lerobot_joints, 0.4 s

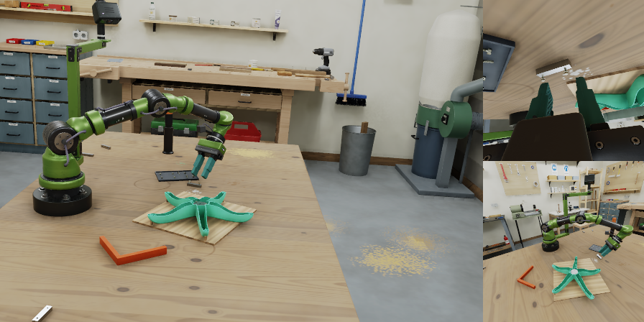R joints -33 68 16 45 -78 137 -66, 394 253 49, -32 -56 -77, 86 -50 1, 33. Camera 527 -1404 626, 1 95 -30, 100 2 7
{"j1.pos": -32.7, "j2.pos": 68.5, "j3.pos": 16.3, "j4.pos": 44.6, "j5.pos": -77.8, "j6.pos": 136.6, "j7.pos": -65.9, "grip.pos": 35}

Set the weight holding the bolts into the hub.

{"j1.pos": -23.8, "j2.pos": 65.8, "j3.pos": 23.5, "j4.pos": 49.4, "j5.pos": -65.5, "j6.pos": 127.6, "j7.pos": -40.4, "grip.pos": 36}
